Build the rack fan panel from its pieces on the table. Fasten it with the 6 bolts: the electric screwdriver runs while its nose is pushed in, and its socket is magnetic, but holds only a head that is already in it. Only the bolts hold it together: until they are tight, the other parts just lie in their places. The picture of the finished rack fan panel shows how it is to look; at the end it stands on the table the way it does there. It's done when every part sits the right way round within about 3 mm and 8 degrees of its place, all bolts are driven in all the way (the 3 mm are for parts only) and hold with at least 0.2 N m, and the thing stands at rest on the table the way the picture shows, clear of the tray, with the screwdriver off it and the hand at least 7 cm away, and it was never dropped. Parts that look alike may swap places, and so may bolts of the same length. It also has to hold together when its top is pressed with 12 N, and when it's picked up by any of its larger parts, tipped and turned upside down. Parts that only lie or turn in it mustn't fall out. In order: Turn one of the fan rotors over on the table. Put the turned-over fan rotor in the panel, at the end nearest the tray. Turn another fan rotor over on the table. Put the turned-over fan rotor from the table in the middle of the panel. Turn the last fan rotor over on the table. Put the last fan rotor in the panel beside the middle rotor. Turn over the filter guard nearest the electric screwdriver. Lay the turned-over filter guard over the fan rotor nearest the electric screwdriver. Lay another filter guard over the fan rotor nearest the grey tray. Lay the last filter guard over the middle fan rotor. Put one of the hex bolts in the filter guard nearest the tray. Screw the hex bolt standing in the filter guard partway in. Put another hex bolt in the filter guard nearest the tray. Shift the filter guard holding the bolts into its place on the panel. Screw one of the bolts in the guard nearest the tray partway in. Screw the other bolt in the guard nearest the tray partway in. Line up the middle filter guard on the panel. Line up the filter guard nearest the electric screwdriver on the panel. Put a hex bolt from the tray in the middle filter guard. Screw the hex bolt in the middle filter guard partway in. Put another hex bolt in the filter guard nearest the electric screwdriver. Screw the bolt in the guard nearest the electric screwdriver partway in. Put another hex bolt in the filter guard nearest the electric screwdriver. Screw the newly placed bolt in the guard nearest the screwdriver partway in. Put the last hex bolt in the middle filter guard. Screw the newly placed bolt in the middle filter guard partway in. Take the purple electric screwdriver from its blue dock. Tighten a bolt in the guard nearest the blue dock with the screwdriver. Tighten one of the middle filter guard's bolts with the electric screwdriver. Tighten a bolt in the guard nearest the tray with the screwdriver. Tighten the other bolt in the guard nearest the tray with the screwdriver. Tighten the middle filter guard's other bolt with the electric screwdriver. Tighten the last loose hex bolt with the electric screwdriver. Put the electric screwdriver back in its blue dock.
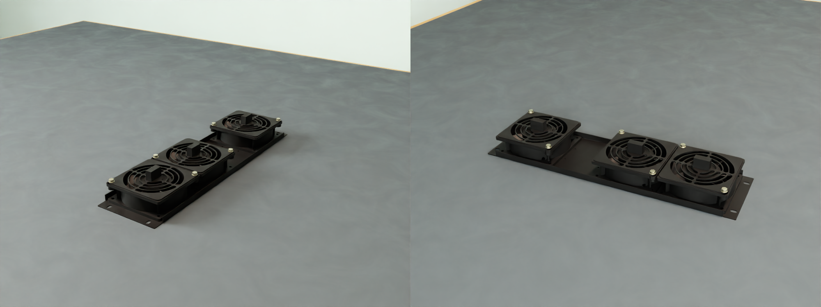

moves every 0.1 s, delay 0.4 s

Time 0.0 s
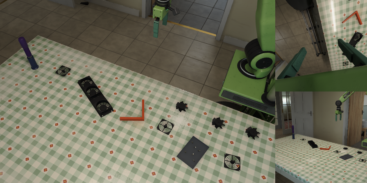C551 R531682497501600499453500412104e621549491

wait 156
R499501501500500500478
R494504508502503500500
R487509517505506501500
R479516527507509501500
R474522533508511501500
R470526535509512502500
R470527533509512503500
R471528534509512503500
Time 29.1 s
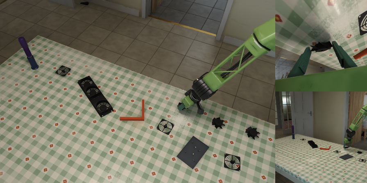C551 R567765437483595524418499443067e645612421

R501498498485500490500
R502497497484500489500
R502496496480500485500
R502496496475500482508
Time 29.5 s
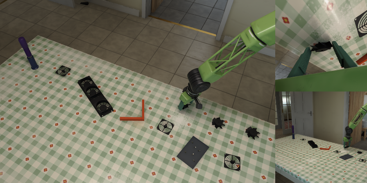C551 R567764436494599509418500443067e644612426

R502497496472500480500
R503496496471500479500
R503497497471500479500
R503498498471500479500
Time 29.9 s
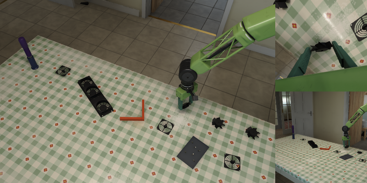C551 R568762435513598483418501443068e641618435

R502500497474500480500
R502502497477500482500
R501504500483500486500
R499506505489500491500
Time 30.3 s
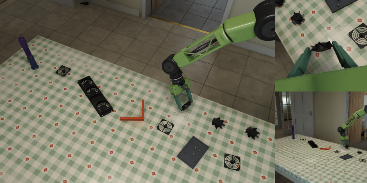C551 R568760434538575446418500443068e632636449

R496507508495500495500
R494509509498500498500
R494512509500500500506
R495515507
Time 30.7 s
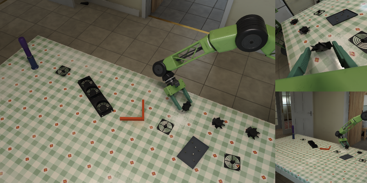C551 R568760433550548428418501443068e624658458

R497515505
R498513503501500499514
R499507502501500500508
R500504500
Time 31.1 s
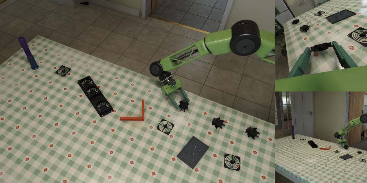C551 R565764438552542426418501443069e622667461

R500500500500500500500
hold
R500501500
hold
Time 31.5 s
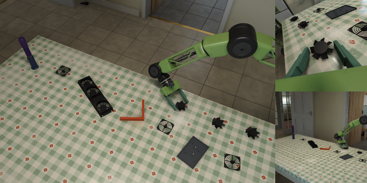C551 R564768439552543426418501443077e620672462

hold
hold
hold
hold
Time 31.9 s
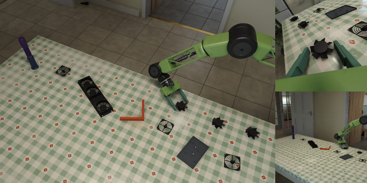C551 R564768439552542426418501443077e620673462

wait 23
R500496501
R499489502
R499485503503499503500
R500487501509496508500
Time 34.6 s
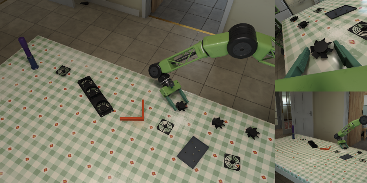C551 R564768439552542426418501443077e620672462

R501490499515493513500
R502493498518490517500
R503496499519488518470
R503497500518487518500
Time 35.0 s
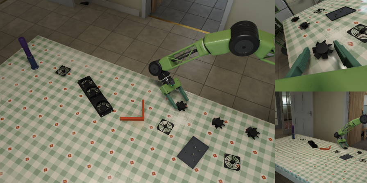C551 R564764440552546428418501442077e621669462

R501498500516486517500
R500498499513487514500
R500499498510490511500
R501499500507493507500
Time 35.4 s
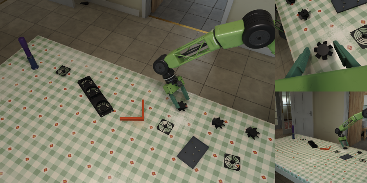C551 R565761439546574451428499430068e626649453

R501499500504496504500
hold
hold
hold
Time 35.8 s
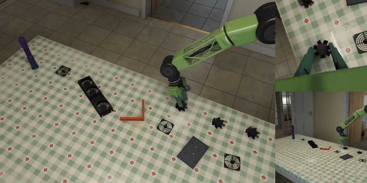C551 R566761438538588471440499420046e631635443

hold
hold
hold
hold
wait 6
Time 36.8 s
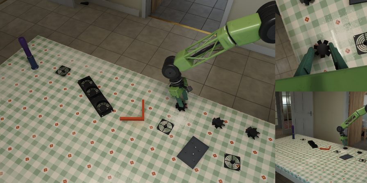C551 R566761438536590475443500418047e632633441

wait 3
R500503500
R500510498500502500500
R500514498500503500500
R501513498500502500500
R501510499
R501509499500501500500
R501506500
R501503500
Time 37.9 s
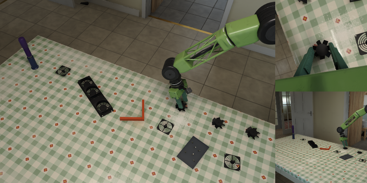C551 R566764438536590474442500419047e631635442

R501503500500500500490
R501502500500500500490
R501502500500500500490
R500502500500500500490
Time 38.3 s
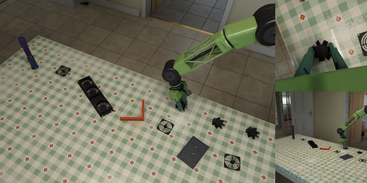C551 R566767437535590474440500420046e631636442

R500502500500500500465
R500500500
hold
hold
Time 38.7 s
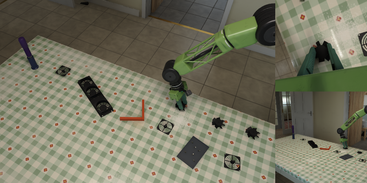C551 R566768437535590474440500420035e631636442

hold
hold
hold
hold
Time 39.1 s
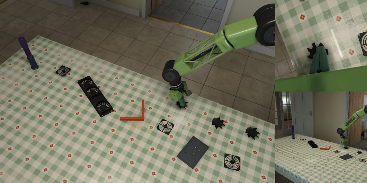C551 R566768437535590474440500420000e631636442

hold
hold
hold
hold
